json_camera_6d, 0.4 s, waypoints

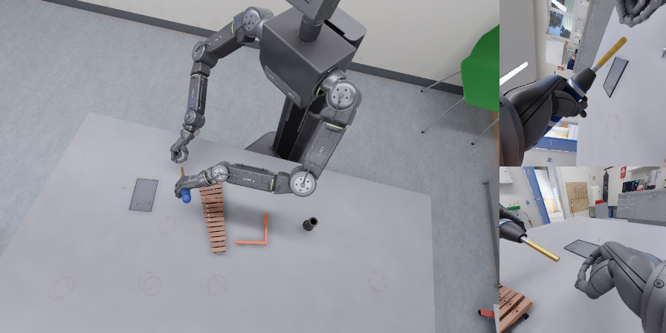R -303 -15 1153, 14 94 32, -95 22 -24, 0, tips 15 35 90, 16 43 91, 5 37 55, -8 35 49, -18 34 45. L -266 108 1037, -44 74 51, 90 35 27, 0, tips 14 -48 100, 18 -59 104, 4 -35 104, -10 -49 102, -23 -47 90. Base. Camera 1137, 5 -40 -92
{"right": {"position": [-0.303, -0.015, 1.153], "rotation": [0.296, 0.272, -0.916, -0.946, 0.219, -0.241], "gripper": 0.000, "thumb": [0.015, 0.035, 0.090], "index": [0.016, 0.043, 0.091], "middle": [0.005, 0.037, 0.055], "ring": [-0.008, 0.035, 0.049], "little": [-0.018, 0.034, 0.045]}, "left": {"position": [-0.266, 0.108, 1.037], "rotation": [-0.020, -0.576, 0.817, 0.899, 0.347, 0.267], "gripper": 0.000, "thumb": [0.014, -0.048, 0.100], "index": [0.018, -0.059, 0.104], "middle": [0.004, -0.035, 0.104], "ring": [-0.010, -0.049, 0.102], "little": [-0.023, -0.047, 0.090]}, "base": [0.000, 0.000, 0.000]}

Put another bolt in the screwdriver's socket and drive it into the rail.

{"right": {"position": [-0.302, -0.015, 1.153], "rotation": [0.297, 0.272, -0.916, -0.945, 0.220, -0.241], "gripper": 0.000, "thumb": [0.015, 0.037, 0.089], "index": [0.016, 0.040, 0.090], "middle": [0.005, 0.037, 0.056], "ring": [-0.008, 0.035, 0.048], "little": [-0.018, 0.035, 0.045]}, "left": {"position": [-0.262, 0.111, 1.021], "rotation": [-0.032, -0.549, 0.835, 0.860, 0.411, 0.303], "gripper": 0.000, "thumb": [0.013, -0.059, 0.095], "index": [0.018, -0.056, 0.104], "middle": [0.005, -0.028, 0.099], "ring": [-0.010, -0.049, 0.102], "little": [-0.022, -0.047, 0.090]}, "base": [0.000, 0.000, 0.000]}
